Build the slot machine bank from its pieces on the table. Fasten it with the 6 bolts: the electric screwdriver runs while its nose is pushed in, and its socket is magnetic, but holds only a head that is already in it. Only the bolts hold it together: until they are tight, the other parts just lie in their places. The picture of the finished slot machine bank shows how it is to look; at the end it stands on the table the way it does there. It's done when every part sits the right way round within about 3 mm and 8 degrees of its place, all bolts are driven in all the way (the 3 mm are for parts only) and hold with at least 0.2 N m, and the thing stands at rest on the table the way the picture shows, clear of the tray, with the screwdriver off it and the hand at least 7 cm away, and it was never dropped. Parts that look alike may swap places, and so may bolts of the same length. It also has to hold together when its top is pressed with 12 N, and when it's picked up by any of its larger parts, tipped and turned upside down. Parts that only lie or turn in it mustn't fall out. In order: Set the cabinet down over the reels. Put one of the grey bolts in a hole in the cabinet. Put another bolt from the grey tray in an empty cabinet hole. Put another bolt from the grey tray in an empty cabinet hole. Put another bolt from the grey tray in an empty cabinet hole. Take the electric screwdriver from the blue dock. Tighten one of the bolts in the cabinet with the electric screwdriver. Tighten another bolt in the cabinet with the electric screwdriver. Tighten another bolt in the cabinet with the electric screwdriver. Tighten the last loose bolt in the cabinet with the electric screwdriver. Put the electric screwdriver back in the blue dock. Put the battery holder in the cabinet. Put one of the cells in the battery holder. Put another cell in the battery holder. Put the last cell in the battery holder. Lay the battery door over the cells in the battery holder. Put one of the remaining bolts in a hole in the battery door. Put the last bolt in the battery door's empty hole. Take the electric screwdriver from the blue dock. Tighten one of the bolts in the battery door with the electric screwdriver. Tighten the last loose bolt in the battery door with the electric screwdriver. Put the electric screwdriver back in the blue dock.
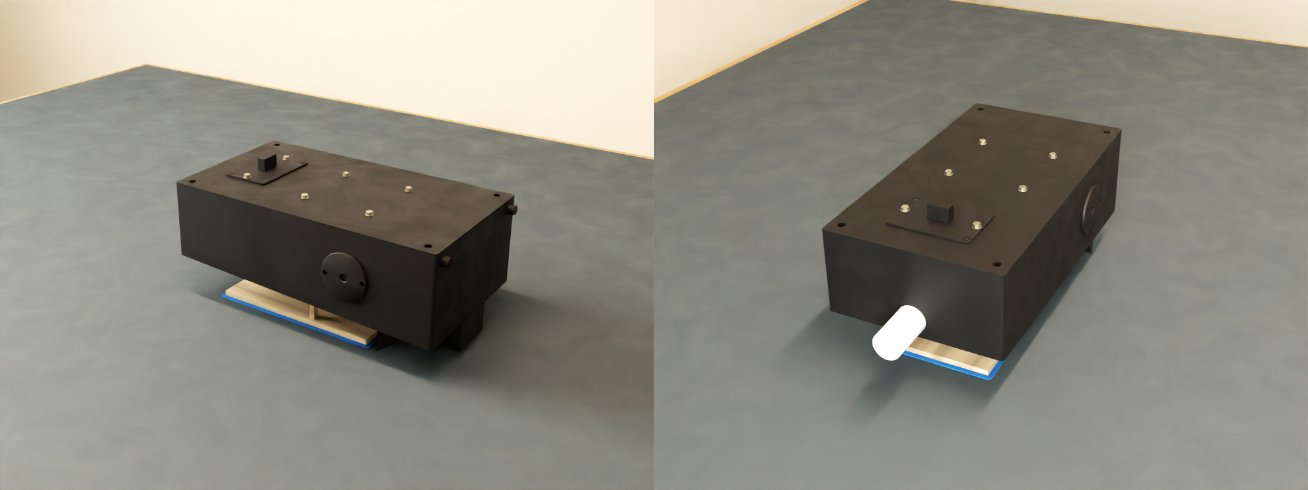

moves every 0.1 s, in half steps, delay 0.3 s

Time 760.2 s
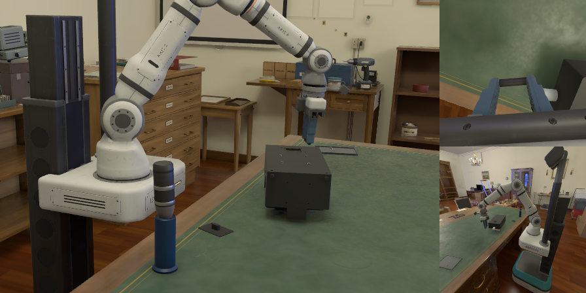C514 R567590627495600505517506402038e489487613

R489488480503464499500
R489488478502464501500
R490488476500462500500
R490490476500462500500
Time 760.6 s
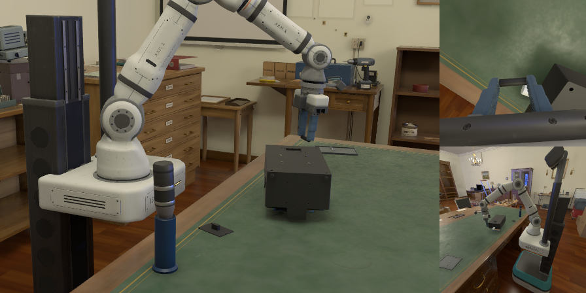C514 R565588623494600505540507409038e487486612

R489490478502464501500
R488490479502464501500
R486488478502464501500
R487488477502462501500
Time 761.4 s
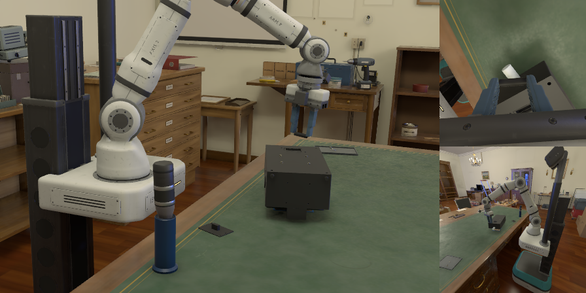C514 R560583614491600504582509444038e482483608

R485490473503462499500
R482490466503464499500
R481496458502468501500
R478504454500474500500
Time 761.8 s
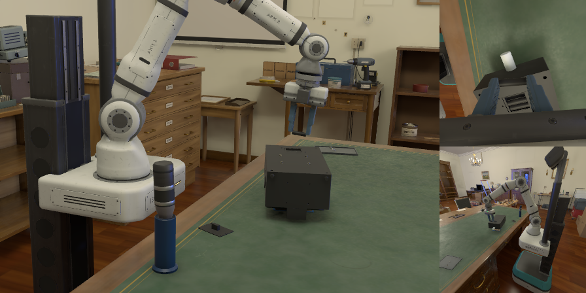C514 R558581609490599503594510468038e480482607

R482512459500484500500
R487518474
R494518488
hold
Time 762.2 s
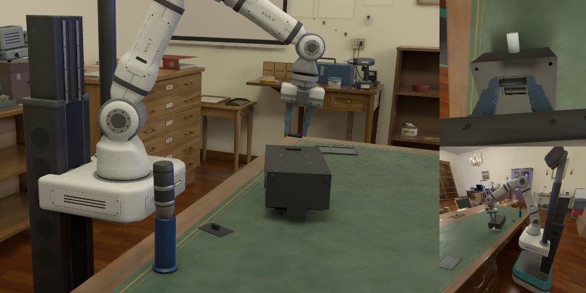C514 R553581600490599502599510490038e477480604

hold
hold
hold
hold
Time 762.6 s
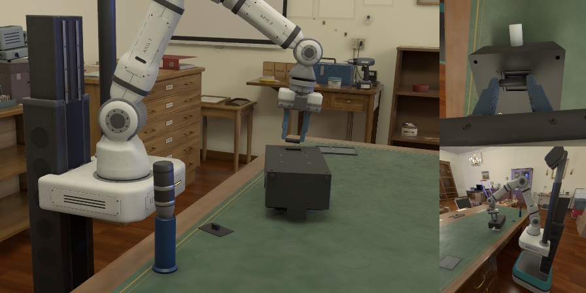C514 R552584598489599502599511491038e477480603

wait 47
R500500500
R502506501
R502512501
R502516501
R502514501
R500512500
R498510499499500502500
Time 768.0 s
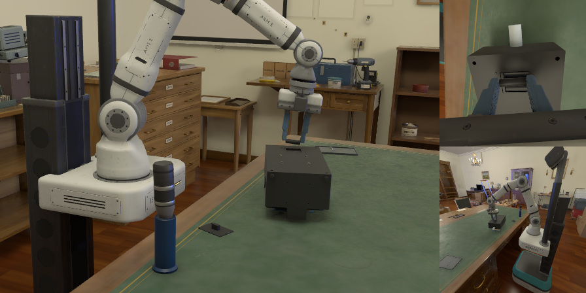C514 R552586598489599502599511491038e478481603

R498506499
R500504500
R503502499
R504502498
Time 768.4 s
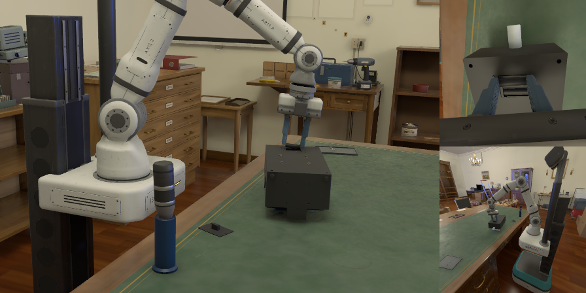C514 R552588598489599501599511491038e479481603

R506502499501500496500
R504500501500500493500
R503500499498500489500
R503502499499500487500
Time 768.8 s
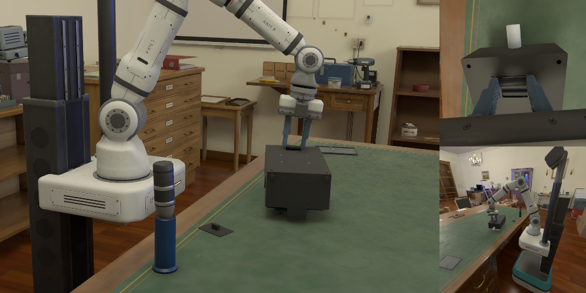C514 R553589598489599501599511491038e480482603

R502504501499500487500
R502506501498500492500
R502506501
hold
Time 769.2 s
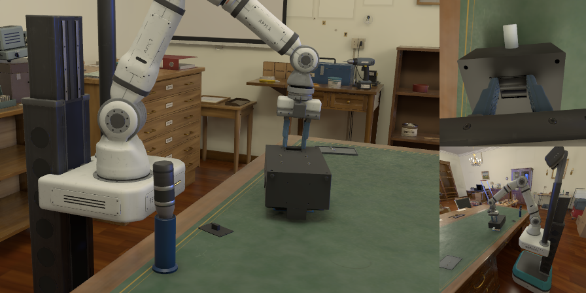C514 R553589598496600500599504491038e477480603

hold
R500502500
hold
hold
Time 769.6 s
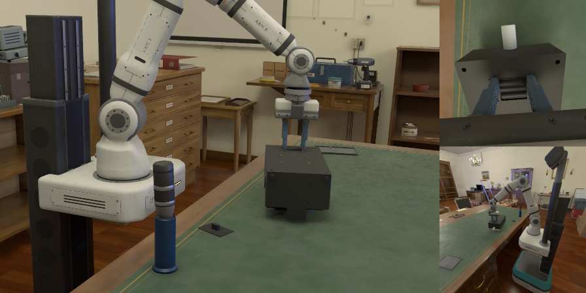C514 R553590598499600500600501491038e476480603

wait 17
R500502500500500500514
R500502500500500500505
hold
R496502499
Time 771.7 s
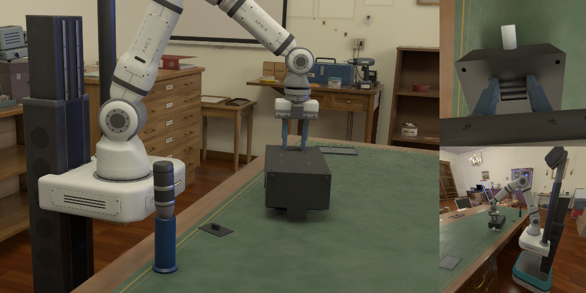C514 R553590598499600500600501491038e476480603

hold
hold
hold
hold
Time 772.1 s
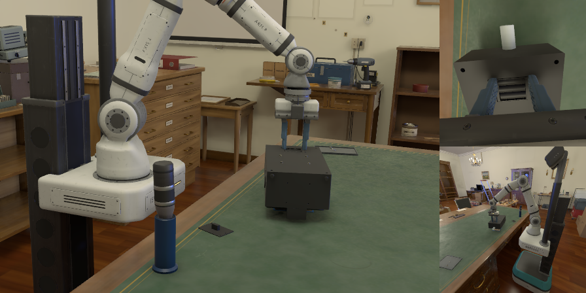C514 R553590598500600500600500491043e476480603

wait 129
R497492498
R495476497
R482462480500502500500
R467462456500508500500
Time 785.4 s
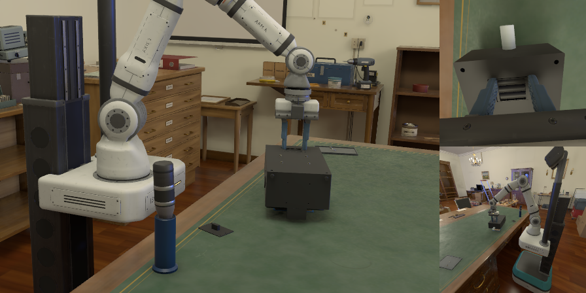C514 R553590598500600500600500491043e476480603

R457472439500518500503
R455480438500530500500
R458488444500536500497
R467492453500536500500
